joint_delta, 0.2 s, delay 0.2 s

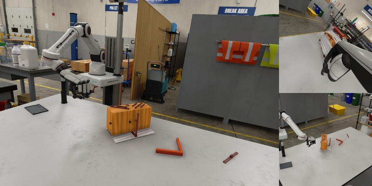R joints -26 49 72 -106 -84 87, 562 433 152, -5 15 -99, -51 85 15, 0, tips 25 55 154, 26 77 156, 9 62 101, -14 58 90, -30 56 81. Torso joints 532. Base. Camera 1133 1188 503, -81 -51 -30, -55 83 10

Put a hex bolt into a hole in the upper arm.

R426512440511488452500t500501499i500499500m500500500r500500500l499500501 B500500500
